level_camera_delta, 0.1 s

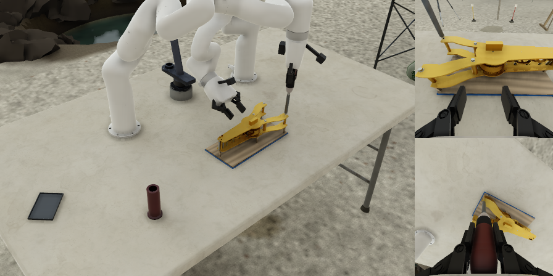R 316 766 1397, 1 100 0, -33 0 -94, 30. L 122 947 1434, 62 46 -63, -72 0 -70, 60. Camera 1020, 1 60 80, 100 -2 0

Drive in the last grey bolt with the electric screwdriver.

R499504500500500500470 L500500500
